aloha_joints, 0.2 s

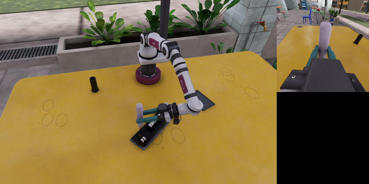R joints -9 68 57 -104 118 89, 483 -147 170, -20 -93 -30, -98 21 -1, 29. Camera 1053 -237 860, -73 11 -68, 18 98 -2
[-0.150, 1.181, 0.987, -1.819, 2.066, 1.555, 0.37]

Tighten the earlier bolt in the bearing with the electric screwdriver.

[-0.146, 1.172, 1.014, -1.811, 2.052, 1.578, 0.00]
